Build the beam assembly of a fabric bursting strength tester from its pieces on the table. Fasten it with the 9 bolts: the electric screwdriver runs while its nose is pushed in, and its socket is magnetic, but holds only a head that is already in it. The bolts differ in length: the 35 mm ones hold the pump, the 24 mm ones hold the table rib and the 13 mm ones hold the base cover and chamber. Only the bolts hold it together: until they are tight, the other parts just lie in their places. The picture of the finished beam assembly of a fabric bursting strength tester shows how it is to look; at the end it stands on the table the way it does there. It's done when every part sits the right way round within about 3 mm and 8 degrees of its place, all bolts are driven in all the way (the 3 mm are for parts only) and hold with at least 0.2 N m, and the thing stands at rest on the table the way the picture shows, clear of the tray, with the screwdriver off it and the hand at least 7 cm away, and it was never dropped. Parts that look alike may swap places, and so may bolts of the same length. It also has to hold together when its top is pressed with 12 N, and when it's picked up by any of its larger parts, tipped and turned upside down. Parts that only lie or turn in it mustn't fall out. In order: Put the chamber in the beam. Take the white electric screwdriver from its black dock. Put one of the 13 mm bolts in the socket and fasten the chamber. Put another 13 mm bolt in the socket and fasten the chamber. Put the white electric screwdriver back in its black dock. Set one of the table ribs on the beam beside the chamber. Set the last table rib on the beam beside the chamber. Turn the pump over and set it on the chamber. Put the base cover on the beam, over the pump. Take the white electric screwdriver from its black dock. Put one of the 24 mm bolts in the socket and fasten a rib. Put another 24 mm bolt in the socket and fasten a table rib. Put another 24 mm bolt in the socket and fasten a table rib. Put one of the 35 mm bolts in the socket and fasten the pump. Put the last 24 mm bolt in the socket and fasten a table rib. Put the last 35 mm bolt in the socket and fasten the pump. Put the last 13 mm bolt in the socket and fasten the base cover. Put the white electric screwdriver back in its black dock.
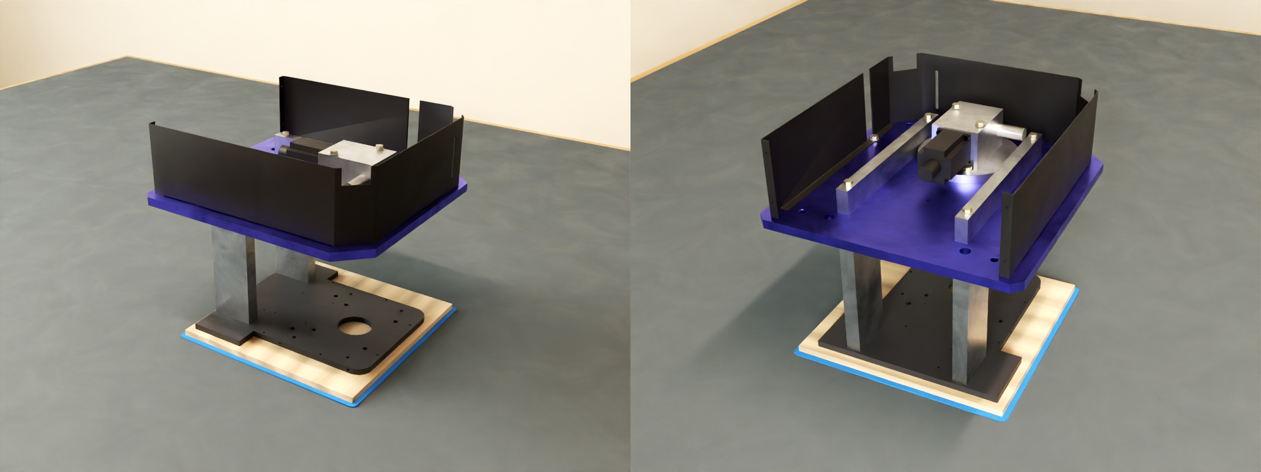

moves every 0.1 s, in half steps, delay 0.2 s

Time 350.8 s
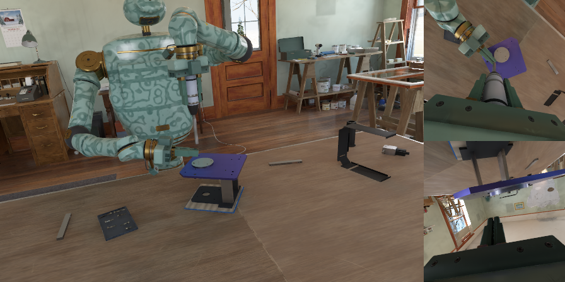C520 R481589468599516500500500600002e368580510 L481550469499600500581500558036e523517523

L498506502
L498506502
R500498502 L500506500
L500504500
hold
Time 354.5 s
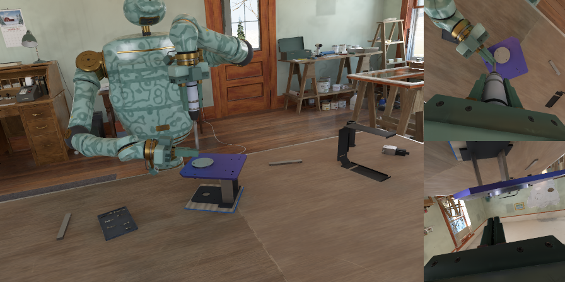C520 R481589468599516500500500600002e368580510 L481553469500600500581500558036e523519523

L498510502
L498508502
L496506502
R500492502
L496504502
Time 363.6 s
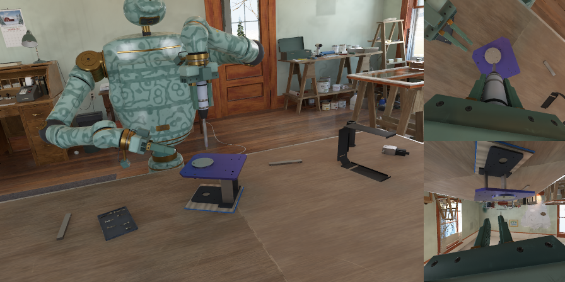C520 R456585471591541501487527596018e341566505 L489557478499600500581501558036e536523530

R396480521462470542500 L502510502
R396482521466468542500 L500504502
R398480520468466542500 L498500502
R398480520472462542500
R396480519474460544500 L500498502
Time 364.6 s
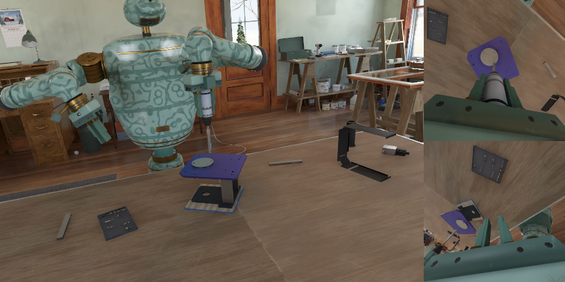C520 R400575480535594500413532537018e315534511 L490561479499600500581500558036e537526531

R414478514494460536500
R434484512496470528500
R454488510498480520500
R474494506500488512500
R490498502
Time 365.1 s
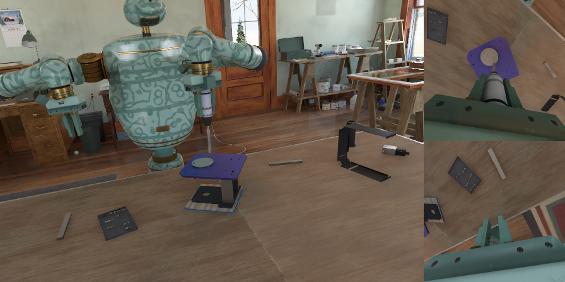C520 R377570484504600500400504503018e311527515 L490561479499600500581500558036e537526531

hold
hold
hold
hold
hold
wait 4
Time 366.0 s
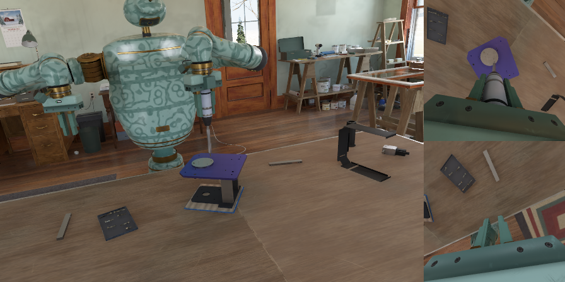C520 R375569484500600500400500499018e311527515 L490561479499600500581500558036e537526531

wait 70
L500502502
L500506502
L500510502
L500512502
L500510502
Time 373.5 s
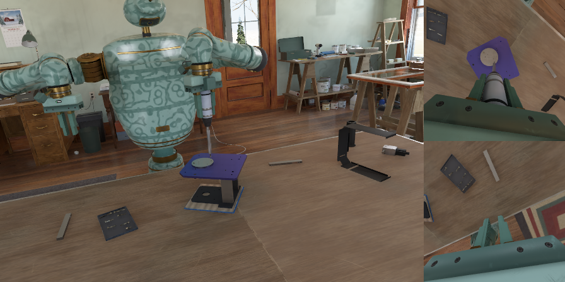C520 R375569484500600500400500499018e311527515 L490563479500600500581500558036e537527531

L500506502
L500506502
L500506502
L500504502
L500502502
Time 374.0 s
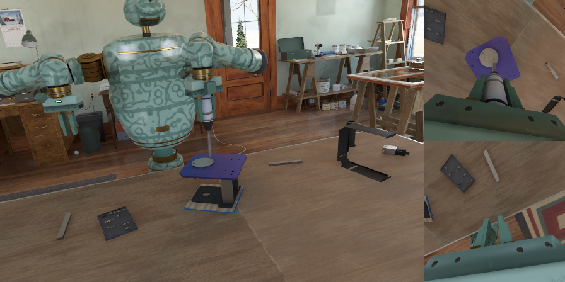C520 R375569484500600500400500499018e311527515 L490566480500600500581500558036e537529531

hold
hold
hold
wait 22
L500500502
L500502502
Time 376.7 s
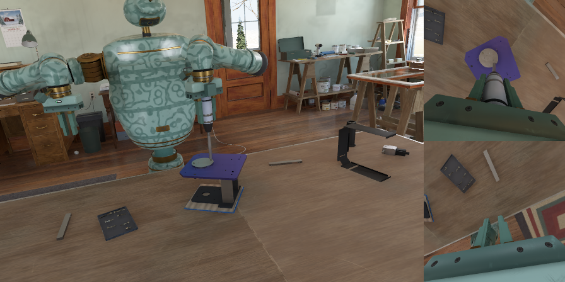C520 R375569484500600500400500499018e311527515 L490567480500600500581500558036e537530531

L500504500
L500506500
L498510500
L498512502
L500510502
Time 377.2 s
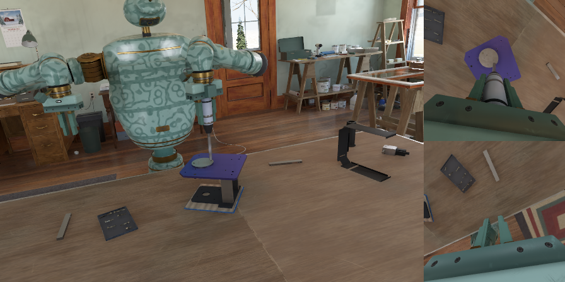C520 R375569485500600500400500499018e311527515 L490568480500600500581500558036e537531531

L500508500500500500500
hold
L500508502
hold
hold
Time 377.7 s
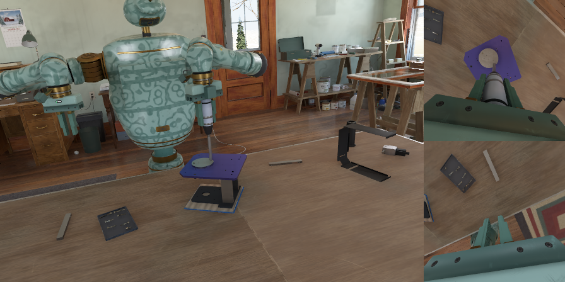C520 R375569485500600500400500499018e311527515 L490569480500600500581500558036e537531531

L502508500
hold
hold
hold
L500508500
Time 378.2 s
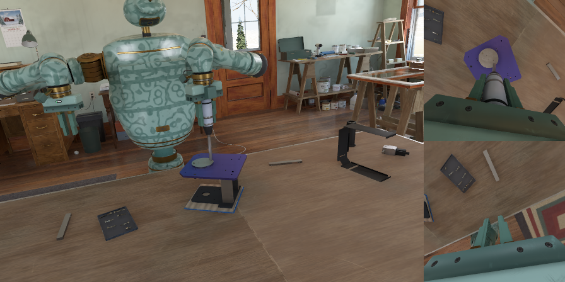C520 R375569485500600500400500499018e311527515 L490569480500600500581500558036e537531531

hold
hold
hold
L500508502
hold
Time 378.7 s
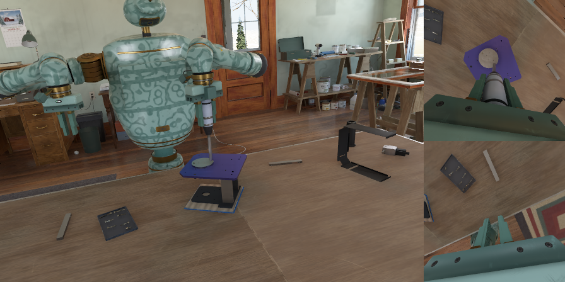C520 R375569485500600500400500499018e311527515 L490569480500600500581500558036e537531531

L502508500
hold
hold
hold
hold
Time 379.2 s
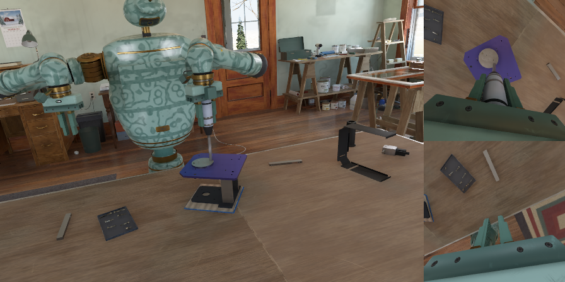C520 R375569485500600500400500499018e311527515 L490569480500600500581500558036e537532531

hold
hold
hold
hold
hold
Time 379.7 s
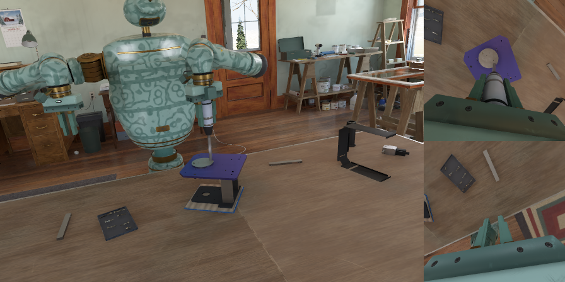C520 R375569485500600500400500499018e311527515 L490570480500600500581500558036e537532531

L502508500
hold
L502508502
hold
hold
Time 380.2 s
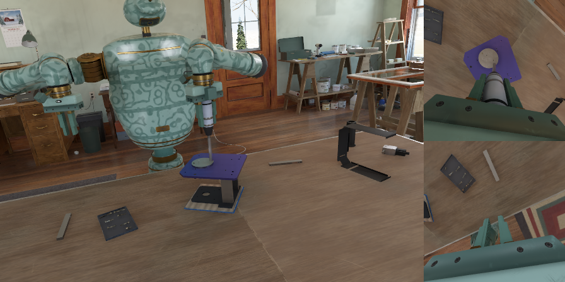C520 R375569485500600500400500499018e311527515 L490570480500600500581500558036e537532531

L500508500
hold
L500508502
hold
hold
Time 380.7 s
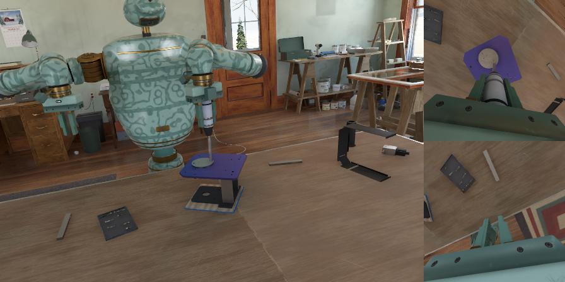C520 R375569485500600500400500499018e311527515 L490570480500600500581500559036e537532531

hold
L500508500
hold
hold
hold
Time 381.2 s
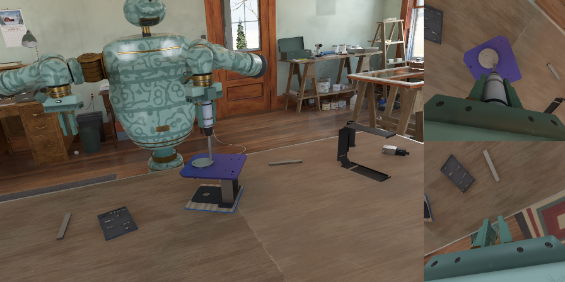C520 R375569485500600500400500499018e311527515 L490570480500600500581500559036e537532531

hold
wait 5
L502506500
L502502500
L502496502
L502488502
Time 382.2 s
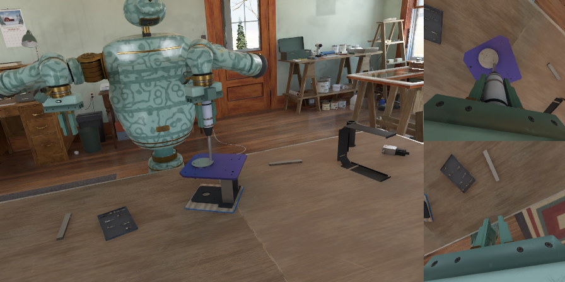C520 R375569485500600500400500499018e311527515 L490570480500600500581500559036e537532531

L502482502
L500476502
L498478502
hold
hold
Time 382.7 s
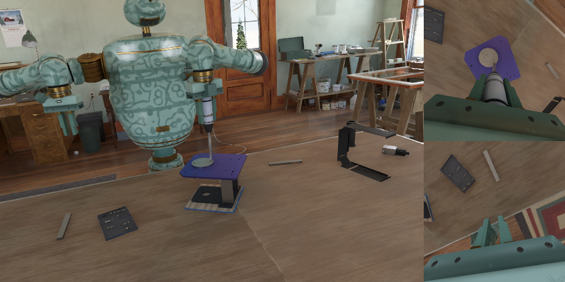C520 R375569484500600500400500499018e311527515 L490566480500600500581500558036e537528531

hold
hold
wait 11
L500494502
L504490502
L510484506500496500500
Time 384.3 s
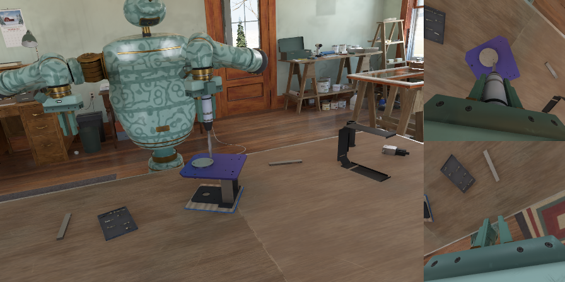C520 R375569484500600500400500499018e311527515 L490565480500600500581500558036e537528531

L522474514500490500500
L536466524498486500500
L554464536500480500500
L570468546500476500500
L580478550500474500500
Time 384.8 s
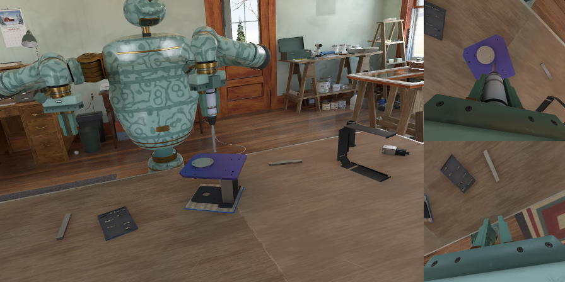C520 R375569484500600500400500499018e311527515 L498559484500600499574500567036e545523537

L582486552502474500500
L584490556502472500500
L584494558502472500500
L586498556502474500500
L586500552500474500500e534510578
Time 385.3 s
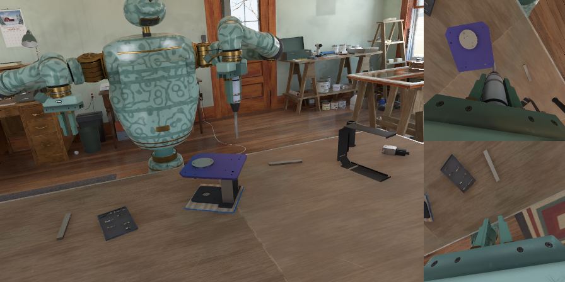C520 R375569484500600500400500499018e311527515 L518556497500600499557501582036e560519557

L586502552500472498500
L586504554502474498500
L586504554502474500500
L586504552500472500500
L588504554500472498500
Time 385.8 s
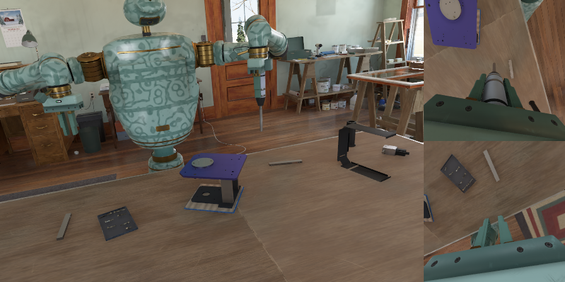C520 R375569484500600500400500499018e311527515 L542557512500600500535500594036e567521579

L586504558500474498500
L586506558500474500500
L586506556500474500500
L584506554502474500500
L582504552500472498500
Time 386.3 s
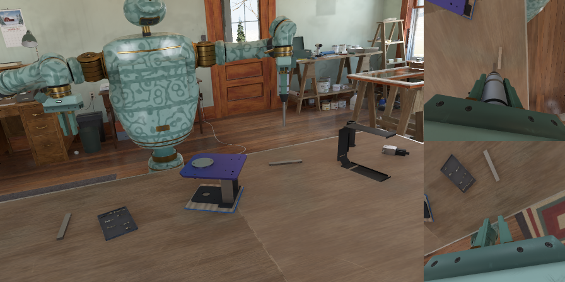C520 R375569485500600500400500499018e311527515 L568559528499600499507501600036e569521599

L582504556500472498500
L582506558500474498500
L584508556500474500500
L586508554500474500500
L584508554500474498500
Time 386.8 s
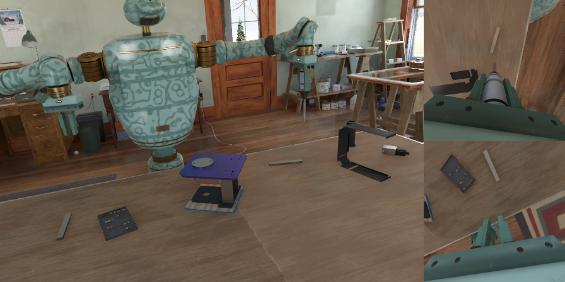C520 R375569485500600500400500499018e311527515 L589561541500600499484501599036e567520610

L580506554500474498500
L570504548500476498500
L556504538500482498500
L540504526502488498500
L524502516502492498500
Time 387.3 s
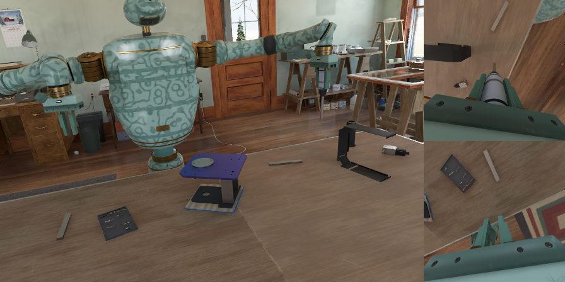C520 R375569485500600500400500499018e311527515 L610564555500600499461501592036e567520612

L508500506500496500500
hold
hold
hold
hold
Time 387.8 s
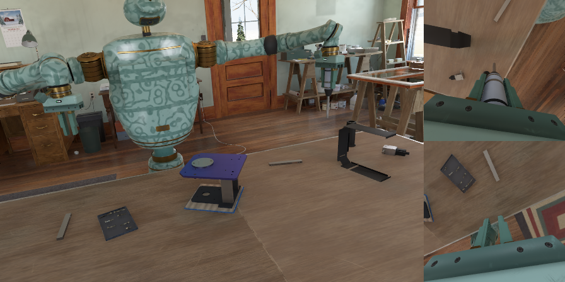C520 R375569485500600500400500499018e311527515 L615565558500600500456500590036e567520611

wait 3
B500506500
B500516500
B500527500
B500536500
L504500502 B501541499
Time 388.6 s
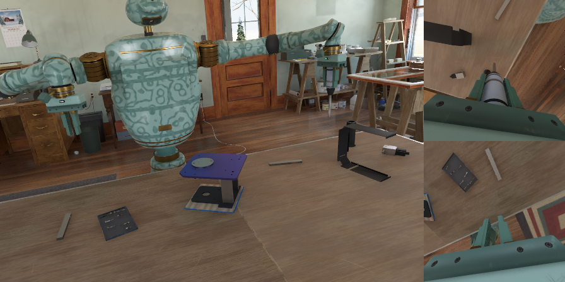C520 R381569486501600500400501499018e317527517 L621565560500600500457500590036e573520613

B501541499
B500538500
B500531500
B500521500
B500510500
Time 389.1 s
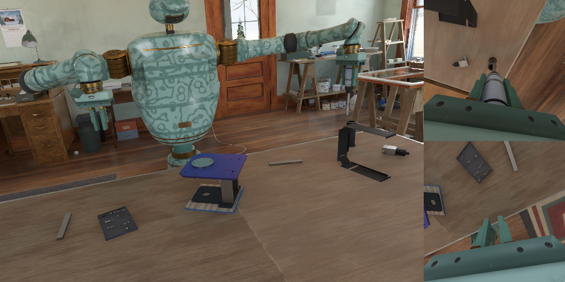C520 R402569492500600500400500499018e337527522 L642565565500600500457500590036e593520618

hold
L494494500500500498500
hold
L502498502
hold
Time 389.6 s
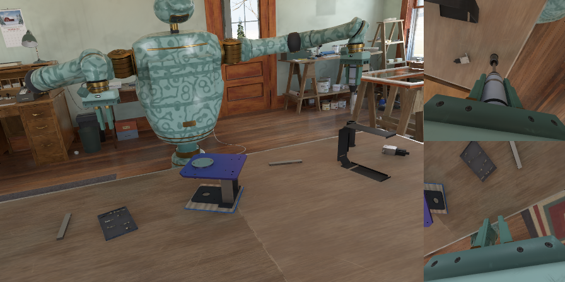C520 R404569492500600500400500499018e339527523 L644565566500600500457501590036e595520619

hold
hold
hold
hold
hold
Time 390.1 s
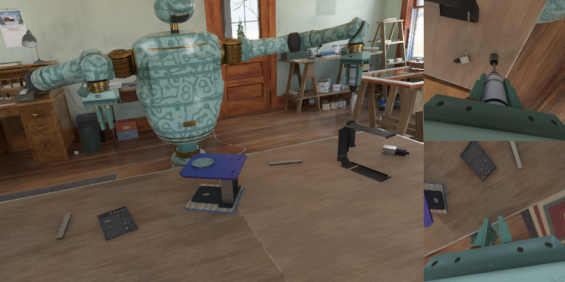C520 R404569492500600500400500499018e339527523 L644565566500600500457501590036e595520619

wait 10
L500498502
L500502502
L502506504
L502508504
L500510504
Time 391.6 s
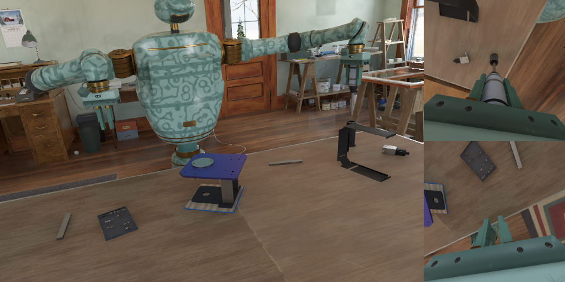C520 R404569492500600500400500499018e339527523 L644567566500600500457500590036e595520619

L500508502
L500506500
L498502500
hold
hold
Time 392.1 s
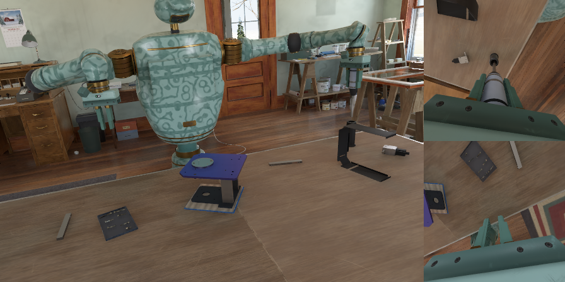C520 R404569492500600500400500499018e339527523 L644569566500600500457500590036e595520619

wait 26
L500500500
L500506500
L500516500
L500526502
L502536502
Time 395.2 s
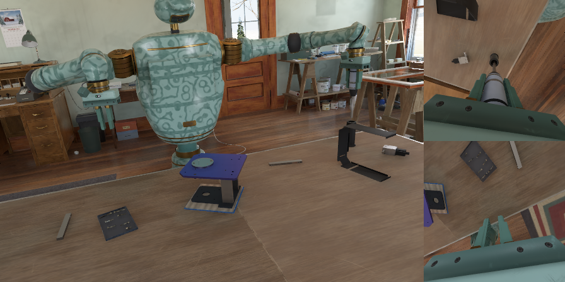C520 R404569492500600500400500499018e339527523 L644571566500600500457500590036e595520619

L500544502
L500546500
L498546502
L498544502
L498544502
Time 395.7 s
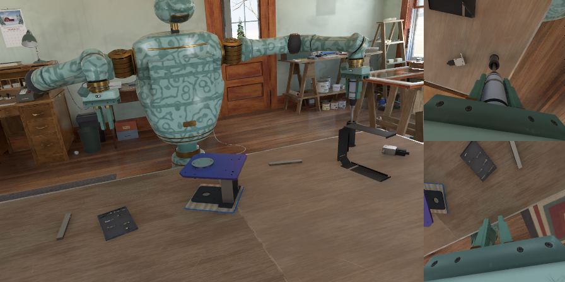C520 R404569492500600500400500499018e339527523 L645583566500600500457500590036e595521619

L498542500
L498534500
L500524500
L500516500
L500510502
